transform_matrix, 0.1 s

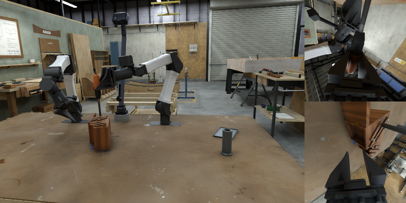R 389 -97 130, 14 61 -78, -25 78 57, 40. L 337 -5 266, 67 -73 -11, 74 68 -1, 29. Camera 1331 450 419, -96 -17 -21, -17 99 -3
right matrix: -0.959 -0.249 0.137 0.389 -0.116 0.784 0.610 -0.097 -0.259 0.569 -0.780 0.130; gripper: 0.040
left matrix: -0.081 0.736 0.672 0.337 0.070 0.677 -0.733 -0.005 -0.994 -0.013 -0.106 0.266; gripper: 0.029

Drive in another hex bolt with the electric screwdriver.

right matrix: -0.959 -0.249 0.137 0.389 -0.117 0.784 0.610 -0.097 -0.259 0.568 -0.781 0.130
left matrix: -0.061 0.736 0.674 0.333 0.047 0.677 -0.735 -0.001 -0.997 -0.013 -0.075 0.278; gripper: 0.019
